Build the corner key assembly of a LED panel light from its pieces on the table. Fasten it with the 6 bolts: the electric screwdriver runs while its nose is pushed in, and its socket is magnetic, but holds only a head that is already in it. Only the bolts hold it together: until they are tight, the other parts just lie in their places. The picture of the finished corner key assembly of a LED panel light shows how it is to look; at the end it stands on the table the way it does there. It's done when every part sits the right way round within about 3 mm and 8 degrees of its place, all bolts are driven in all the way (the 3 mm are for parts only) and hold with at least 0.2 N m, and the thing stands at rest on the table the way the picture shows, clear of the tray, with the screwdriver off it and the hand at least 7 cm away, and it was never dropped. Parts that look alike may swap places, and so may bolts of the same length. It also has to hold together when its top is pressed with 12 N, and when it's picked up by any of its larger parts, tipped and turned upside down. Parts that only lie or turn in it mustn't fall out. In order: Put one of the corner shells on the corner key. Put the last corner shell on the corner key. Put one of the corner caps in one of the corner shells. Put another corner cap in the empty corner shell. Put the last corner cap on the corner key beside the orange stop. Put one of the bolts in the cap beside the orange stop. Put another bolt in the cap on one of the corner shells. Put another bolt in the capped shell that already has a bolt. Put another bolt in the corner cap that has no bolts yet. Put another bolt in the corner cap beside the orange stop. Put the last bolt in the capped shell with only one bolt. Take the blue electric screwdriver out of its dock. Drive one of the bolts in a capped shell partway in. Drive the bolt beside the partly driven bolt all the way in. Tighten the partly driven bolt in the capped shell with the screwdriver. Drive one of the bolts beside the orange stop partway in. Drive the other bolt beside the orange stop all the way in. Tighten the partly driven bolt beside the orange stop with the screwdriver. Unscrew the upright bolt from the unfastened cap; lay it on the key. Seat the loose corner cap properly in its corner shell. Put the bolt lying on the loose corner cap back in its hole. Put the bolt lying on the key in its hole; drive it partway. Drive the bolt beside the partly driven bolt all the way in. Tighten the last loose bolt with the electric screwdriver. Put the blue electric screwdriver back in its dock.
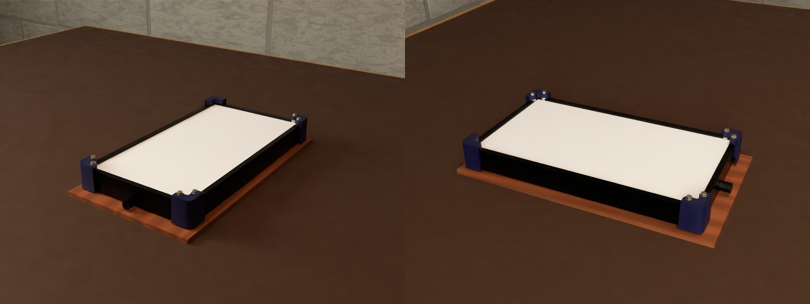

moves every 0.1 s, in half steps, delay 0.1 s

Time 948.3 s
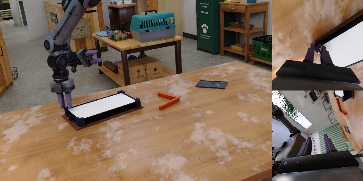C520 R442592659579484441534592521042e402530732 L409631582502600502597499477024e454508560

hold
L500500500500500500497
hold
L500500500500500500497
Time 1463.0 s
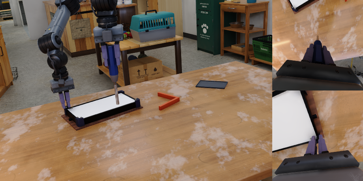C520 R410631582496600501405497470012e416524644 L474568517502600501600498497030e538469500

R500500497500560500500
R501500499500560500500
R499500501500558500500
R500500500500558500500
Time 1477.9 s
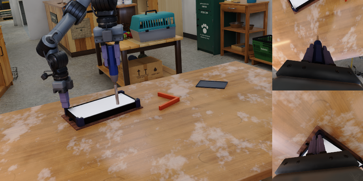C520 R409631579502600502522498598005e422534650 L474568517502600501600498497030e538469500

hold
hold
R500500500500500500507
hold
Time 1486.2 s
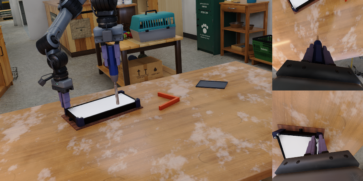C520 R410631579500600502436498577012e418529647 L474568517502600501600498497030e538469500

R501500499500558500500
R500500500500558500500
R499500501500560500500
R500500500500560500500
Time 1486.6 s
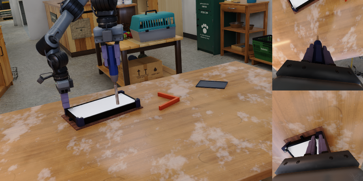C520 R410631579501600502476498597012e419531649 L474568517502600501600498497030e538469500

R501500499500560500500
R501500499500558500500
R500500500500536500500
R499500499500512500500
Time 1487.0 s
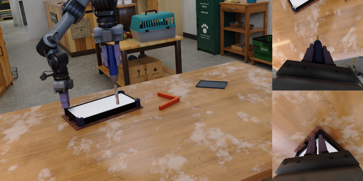C520 R409631579502600501519498598012e421534650 L474568517502600501600498497030e538469500

hold
R499500499500500500500
hold
hold
hold
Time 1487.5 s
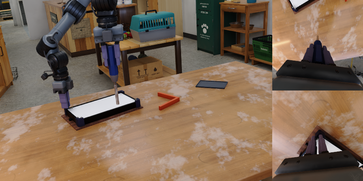C520 R409631579502600501522498598012e421534650 L474568517502600501600498497030e538469500

hold
hold
hold
R500500500500500500497
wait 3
R500500500500500500497
hold
hold
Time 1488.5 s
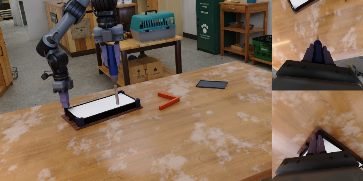C520 R409631579502600501522498598005e421534650 L474568517502600501600498497030e538469500

hold
hold
R500500500500500500507
hold
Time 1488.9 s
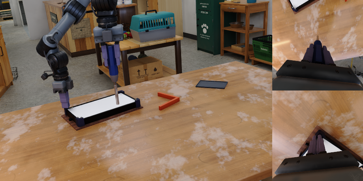C520 R409631579502600501522498598005e421534650 L474568517502600501600498497030e538469500

hold
hold
hold
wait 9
R500500500500496500500
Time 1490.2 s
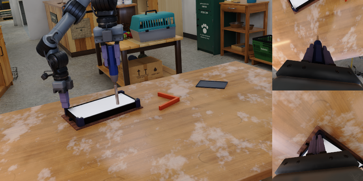C520 R409631579502600501522498598005e421534650 L474568517502600501600498497030e538469500

R500500500500470500500
R500500500500440500500
R499500499500426500500
R499500499500422500500
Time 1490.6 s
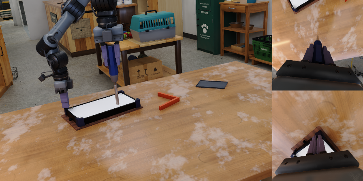C520 R409631579501600502484498599005e419531648 L474568517502600501600498497030e538469500

R500500500500422503500
R500500500500422503500
R500500500500422500500
R500500497500422500500
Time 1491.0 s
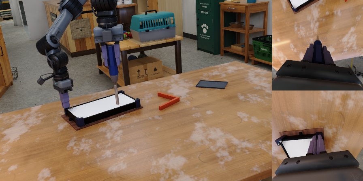C520 R410631580499600503431498572005e417528647 L474568517502600501600498497030e538469500

R500498497500422500500
R501498499500422500500
R500498500500424500500
R499498499500422500500
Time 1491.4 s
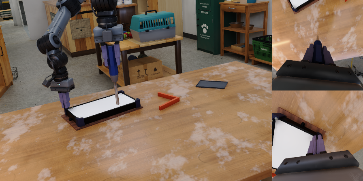C520 R410631581498600502402497521005e416524644 L474568517502600501600498497030e538469500

R500500497500422500500
R501500499499424501500
R501500499499424501500
R500498497500422500500
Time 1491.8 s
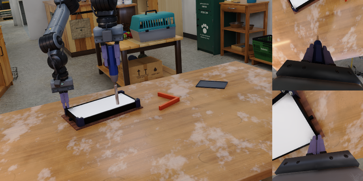C520 R410631581496600500408497462005e415520642 L474568517502600501600498497030e538469500

R501498499500422500500
R501498499500422500500
R499500501500422500500
R500500500500424500500
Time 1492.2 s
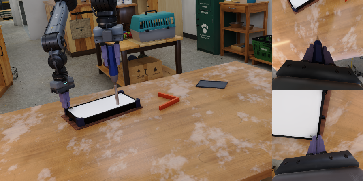C520 R409631582496600498446497416005e414516639 L474568517502600501600498497030e538469500

R500500500500426500500
R500500500500452500500
hold
hold
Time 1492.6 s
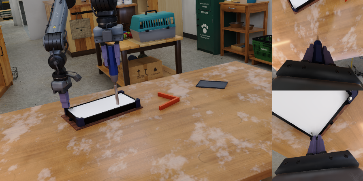C520 R408631582497600497479497402005e414513637 L474568517502600501600498497030e538469500

hold
R500500500500500500515
R500500500500500500507
hold
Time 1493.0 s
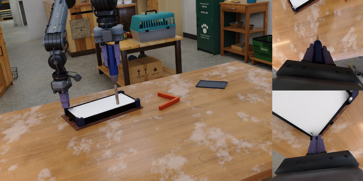C520 R408631582497600497479497402005e414513637 L474568517502600501600498497030e538469500

hold
hold
hold
hold
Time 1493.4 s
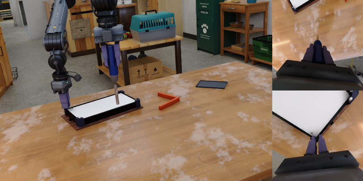C520 R408631582497600497478497402012e414513637 L474568517502600501600498497030e538469500

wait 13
R500498497
hold
R501500499
R501500501
hold
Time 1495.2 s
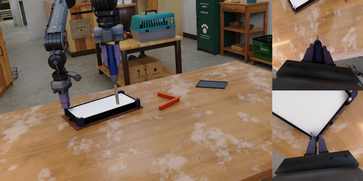C520 R409631581497600497478497402012e414513637 L474568517502600501600498497030e538469500

hold
hold
hold
R500500500500502500500
R500500500500522500500
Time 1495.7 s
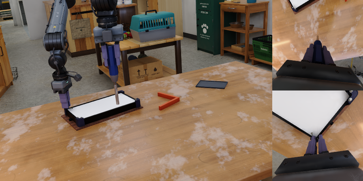C520 R409631582497600497478497403012e414513638 L474568517502600501600498497030e538469500

R500500500500548500500
R497500500500560500500
R497500500500560500500
R499500501500560500500
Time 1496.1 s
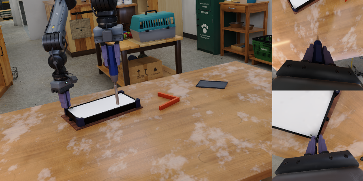C520 R409631582496600499441497419012e414516639 L474568517502600501600498497030e538469500

R499500501500560500500
R500500500500560500500
R501500499500560500500
R500500500500560500500
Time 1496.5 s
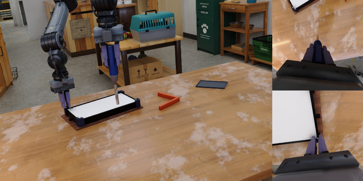C520 R410631581496600500411497455012e414519642 L474568517502600501600498497030e538469500

R499500499500560500500
R499500499500560500500
R500500500500560500500
R500500500500560500500
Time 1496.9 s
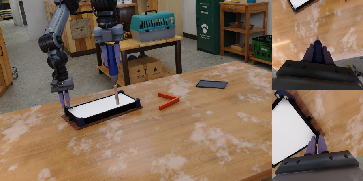C520 R410631581497600502400497500012e415522643 L474568517502600501600498497030e538469500

R499500499500560500500
R500500500500560500500
R500500500500560500500
R500502500500560500500
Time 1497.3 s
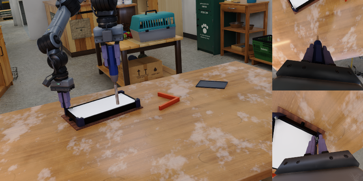C520 R410631580498600503408497539012e416524645 L474568517502600501600498497030e538469500

R500500500500560500500
R500500500500560500500
R500500500500560500500
R500500497500560500500
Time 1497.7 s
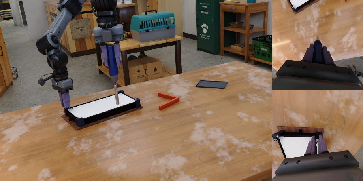C520 R410631580499600503440497580012e417528647 L474568517502600501600498497030e538469500

R501500499500560500500
R501500499500560500500
R500500500500560500500
R499500499500558500500
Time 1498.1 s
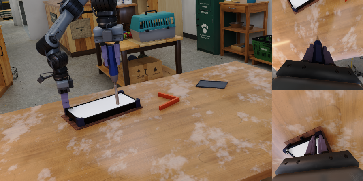C520 R410631579501600503482497598012e419530648 L474568517502600501600498497030e538469500

R497500500500560500500
R500500500500558500500
R500500500500536500500
R501500499500512500500
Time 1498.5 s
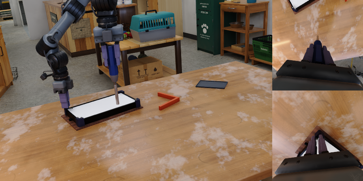C520 R409631579502600502521497598012e420533649 L474568517502600501600498497030e538469500

hold
hold
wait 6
R500500500500500500497
hold
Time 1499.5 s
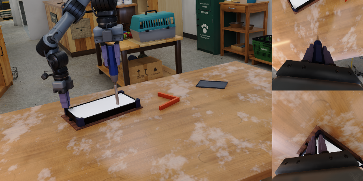C520 R409631579502600502521497598012e421533649 L474568517502600501600498497030e538469500

hold
R500500500500500500497
hold
hold
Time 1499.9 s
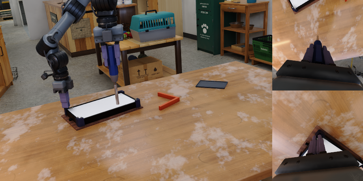C520 R409631579502600502521497598005e421533649 L474568517502600501600498497030e538469500

hold
hold
R500500500500500500507
hold
hold
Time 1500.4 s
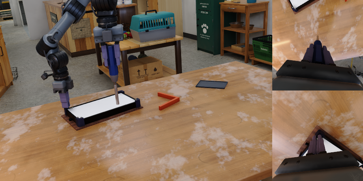C520 R409631579502600502521498598005e420533649 L474568517502600501600498497030e538469500

hold
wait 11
R500500500500498500500
R500500500500484500500
R500500500500466500500
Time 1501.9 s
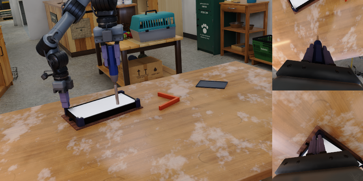C520 R409631579502600502519498598005e420532649 L474568517502600501600498497030e538469500

R500500500500458500500
R500500500500456500500
R500500500500456500500
R500500500500458500500
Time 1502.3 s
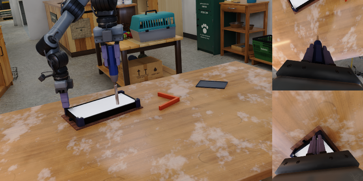C520 R409631579501600503487497599005e419530648 L474568517502600501600498497030e538469500

R500500500500472500500
hold
hold
hold
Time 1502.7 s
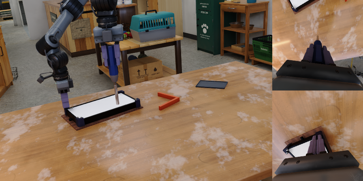C520 R410631579501600503471497596005e419530647 L474568517502600501600498497030e538469500

R500500500500500500514
R500500500500500500507
hold
hold
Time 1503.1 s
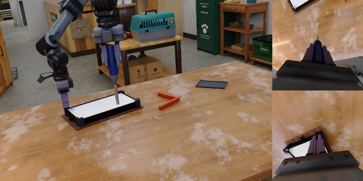C520 R410631579501600503471497596012e419530647 L474568517502600501600498497030e538469500

R500500500500500500497
hold
hold
R499500499500500500497
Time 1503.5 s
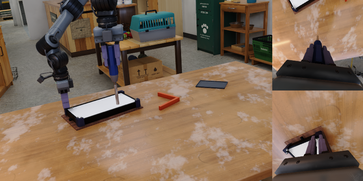C520 R410631579501600503471497596016e419530647 L474568517502600501600498497030e538469500

hold
hold
hold
hold
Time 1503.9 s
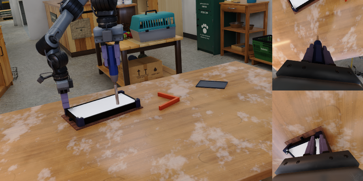C520 R410631579501600503471497596013e419530647 L474568517502600501600498497030e538469500

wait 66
R500500500500500500497
hold
hold
R500500500500500500497
hold
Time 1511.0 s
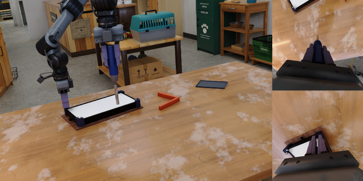C520 R410631579501600503471497596005e419530647 L474568517502600501600498497030e538469500

hold
hold
R500500500500500500497
hold
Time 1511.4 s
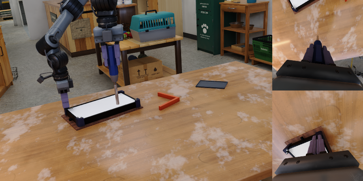C520 R410631579501600503471497596005e419530647 L474568517502600501600498497030e538469500

hold
R500500500500500500507
hold
hold
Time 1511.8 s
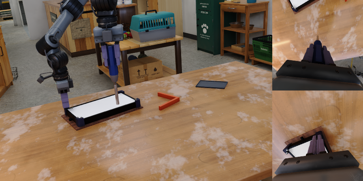C520 R410631579501600503471497596005e419530647 L474568517502600501600498497030e538469500

hold
hold
hold
hold
hold
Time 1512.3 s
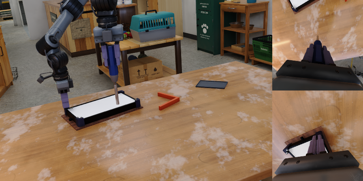C520 R410631579501600503471497596005e419530647 L474568517502600501600498497030e538469500

hold
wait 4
R500500500500494500500
R500500500500482500500
R500500500500472500500
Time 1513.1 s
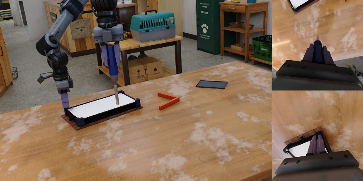C520 R410631579500600503468497595005e418529647 L474568517502600501600498497030e538469500

R500500500500470500500
R500500500500470500500
R500500500500470500500
R500500500501470501500
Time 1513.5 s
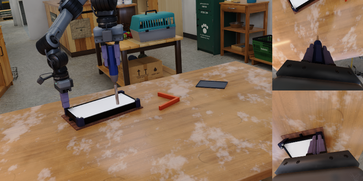C520 R410631579500600503447497585005e418528647 L474568517502600501600498497030e538469500

R500500500500470503500
R500500500500470500500
R500500500500470500500
R500500500500470500500
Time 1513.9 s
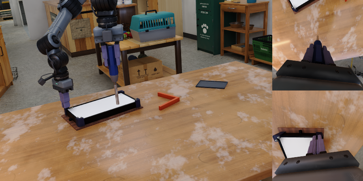C520 R410631580499600503429497570005e417527646 L474568517502600501600498497030e538469500

R500500500500470500500
R500500500500470500500
R500500500500470500500
R500500500500470500500
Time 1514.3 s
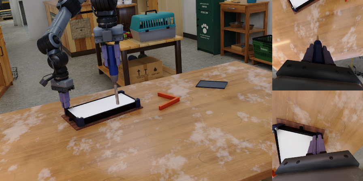C520 R410631580498600503414497552005e416525645 L474568517502600501600498497030e538469500

R500500500500470500500
R500500500500470500500
R500500500500470500500
R500500500501478501500
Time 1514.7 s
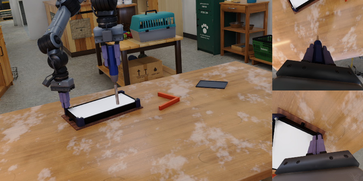C520 R410631580497600502405497530005e415524645 L474568517502600501600498497030e538469500

R500500500501490501500
R500500500500498500500
hold
hold
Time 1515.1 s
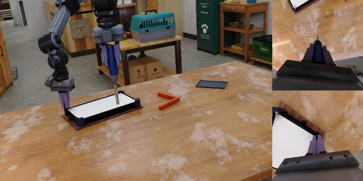C520 R410631581497600502403496523005e415523644 L474568517502600501600498497030e538469500

R500500500500484500500
R500500500500456500500
R500500500500438500500
R500500500501434501500
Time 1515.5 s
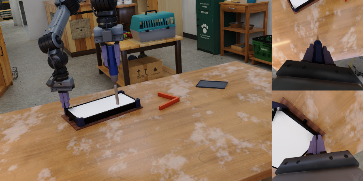C520 R410631581496600501400496501005e415522643 L474568517502600501600498497030e538469500

R500500500501432501500
R500500500500432500500
R500500500500432500500
R500500500500432500500
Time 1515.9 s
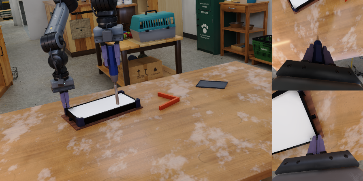C520 R410631581495600500413496451005e414518641 L474568517502600501600498497030e538469500

R500500500501434501500
R500500500501432501500
R500500500500432500500
R500500500500432500500
